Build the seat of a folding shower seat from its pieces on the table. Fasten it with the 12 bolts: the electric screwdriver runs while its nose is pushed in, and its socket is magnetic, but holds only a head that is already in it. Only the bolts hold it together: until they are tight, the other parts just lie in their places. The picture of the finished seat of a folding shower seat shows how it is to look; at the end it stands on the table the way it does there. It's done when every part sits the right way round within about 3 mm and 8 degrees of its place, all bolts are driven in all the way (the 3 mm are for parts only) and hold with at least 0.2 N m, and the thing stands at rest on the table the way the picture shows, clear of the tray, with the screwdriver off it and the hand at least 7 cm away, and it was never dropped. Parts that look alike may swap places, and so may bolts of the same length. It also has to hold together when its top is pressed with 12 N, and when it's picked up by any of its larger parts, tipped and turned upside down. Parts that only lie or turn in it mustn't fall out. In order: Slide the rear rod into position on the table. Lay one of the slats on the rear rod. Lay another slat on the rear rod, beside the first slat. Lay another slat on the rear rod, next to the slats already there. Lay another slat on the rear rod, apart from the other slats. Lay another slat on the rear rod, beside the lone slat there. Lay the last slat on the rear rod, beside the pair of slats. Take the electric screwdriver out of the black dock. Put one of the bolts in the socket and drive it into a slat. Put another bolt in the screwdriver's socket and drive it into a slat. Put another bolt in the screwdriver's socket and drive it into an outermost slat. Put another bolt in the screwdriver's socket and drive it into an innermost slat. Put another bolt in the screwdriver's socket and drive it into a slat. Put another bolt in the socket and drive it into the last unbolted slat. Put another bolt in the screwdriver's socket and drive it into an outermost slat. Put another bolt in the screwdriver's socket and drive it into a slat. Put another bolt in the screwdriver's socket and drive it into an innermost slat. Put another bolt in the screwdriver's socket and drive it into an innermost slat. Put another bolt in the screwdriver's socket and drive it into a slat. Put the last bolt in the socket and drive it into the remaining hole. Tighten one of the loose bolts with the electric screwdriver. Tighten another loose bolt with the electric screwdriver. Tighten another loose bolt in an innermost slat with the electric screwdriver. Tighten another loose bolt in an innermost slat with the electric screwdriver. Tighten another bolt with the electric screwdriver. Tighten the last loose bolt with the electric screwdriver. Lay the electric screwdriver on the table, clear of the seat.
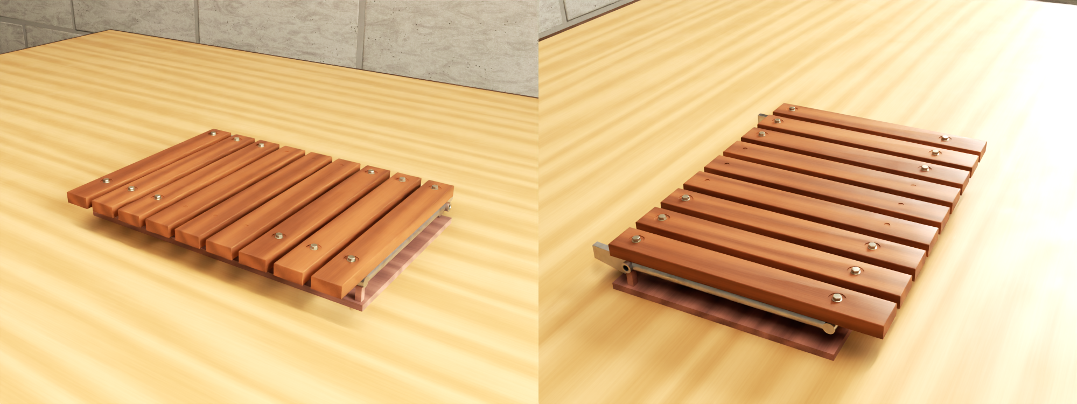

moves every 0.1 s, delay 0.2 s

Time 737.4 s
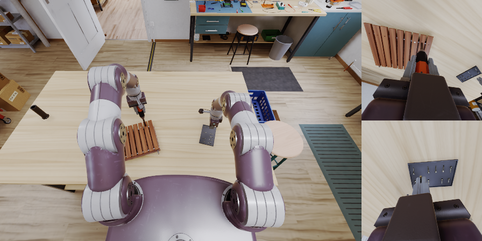C556 R550720381500600500485500401002e549609336 L440684386500600499595501531031e445580335

R500471500 L500497498
R498469499502497500500 L500495498
R496473499505493500500 L500492498
R494484499509488499500 L502487498
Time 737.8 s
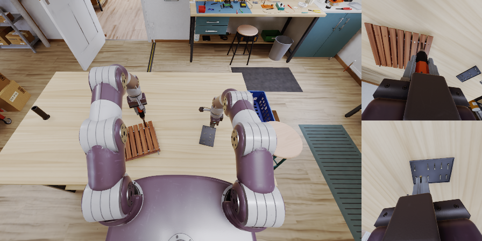C556 R550713381500600500485500401002e549603335 L440685386499600499595501531031e445580335

R491496499513483498500 L505484497
R488506500516478497500 L512483493
R486511501519475496500 L519482490
R486511500518477495500e493510489 L524483488
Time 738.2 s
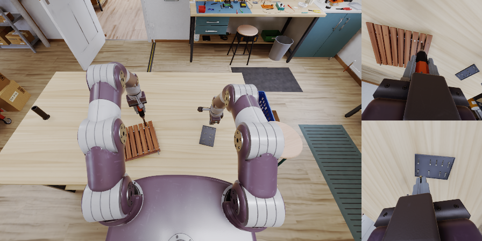C556 R547707381501599517508517402002e546593331 L442680385500600499595500531031e447575333

R488507499516481495500 L527485487e515485493
R488505498515483494500e493511490 L528485486
R486504497516481493500 L532484485e518483492
R482505494519478491500 L537485481
